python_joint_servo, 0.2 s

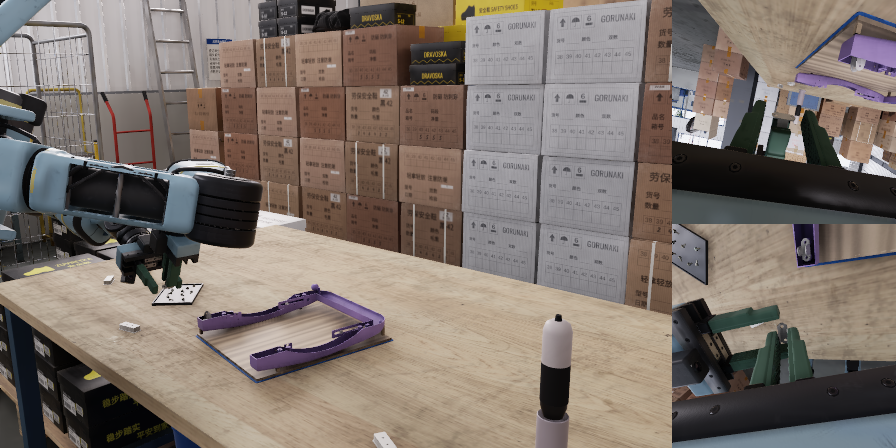R joints 98 47 -87 122 81 -65 79, 409 -97 143, 3 42 -91, -8 -90 -42, 10. L joints 85 31 -90 104 110 -25 -53, 410 -75 124, -8 -91 -42, 100 -9 0, 40. Torso joints 436. Base. Camera -189 -1209 514, 67 71 -22, 72 -69 -2
right.servo_j([1.705, 0.815, -1.513, 2.133, 1.420, -1.127, 1.384])
right.gripper.move(0.010)
left.servo_j([1.488, 0.539, -1.575, 1.807, 1.921, -0.444, -0.929])
left.gripper.move(0.040)
torso.move(0.436)
base.move(0.000, 0.000, 0.000)

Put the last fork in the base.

right.servo_j([1.731, 0.868, -1.492, 2.146, 1.469, -1.163, 1.346])
right.gripper.move(0.008)
left.servo_j([1.514, 0.594, -1.567, 1.845, 1.915, -0.500, -0.948])
left.gripper.move(0.076)
